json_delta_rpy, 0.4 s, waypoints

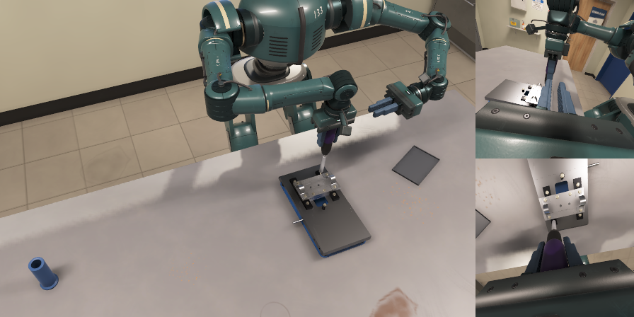R 402 -20 198, -7 0 -100, 1 -100 0, 34. L 388 134 248, 4 -99 -9, -100 -4 0, 13. Base. Camera 1119 -560 1091, -62 23 -75, 35 94 0

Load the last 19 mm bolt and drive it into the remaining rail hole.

{"right": {"position": {"x": -2.6, "y": -1.2, "z": -12.0}, "rotation": {"roll": -0.3, "pitch": -0.6, "yaw": -0.5}, "grip": 0.00}, "left": {"position": {"x": 0.6, "y": 0.1, "z": -0.8}, "rotation": {"roll": -0.2, "pitch": 0.0, "yaw": 0.0}}, "base": {"forward": 0.0, "left": -0.1, "turn_left": 0.0}}
